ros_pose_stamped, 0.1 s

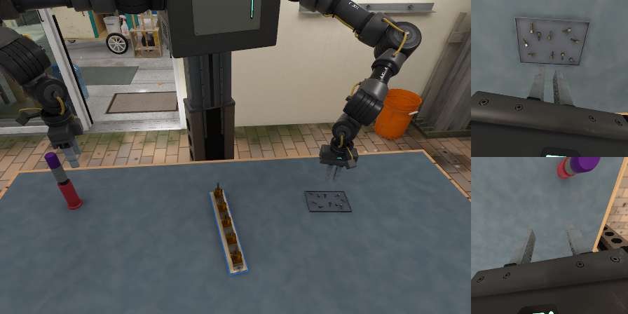R 252 -511 249, 0 0 -100, -100 4 0, 52. L 460 257 92, 0 0 -100, -52 -85 0, 15. Camera 1005 -327 777, -71 29 -64, 37 93 1
right_pose: {position: {x: 0.2520, y: -0.5111, z: 0.2494}, orientation: {x: 0.692, y: -0.722, z: 0.000, w: 0.002}}
right_gripper: {position: 0.0519}
left_pose: {position: {x: 0.4599, y: 0.2570, z: 0.0924}, orientation: {x: 0.962, y: -0.272, z: -0.001, w: 0.001}}
left_gripper: {position: 0.0147}

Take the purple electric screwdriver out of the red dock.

right_pose: {position: {x: 0.2156, y: -0.5499, z: 0.2533}, orientation: {x: 0.695, y: -0.719, z: 0.000, w: 0.002}}
left_pose: {position: {x: 0.4599, y: 0.2574, z: 0.0922}, orientation: {x: 0.962, y: -0.272, z: -0.001, w: 0.001}}
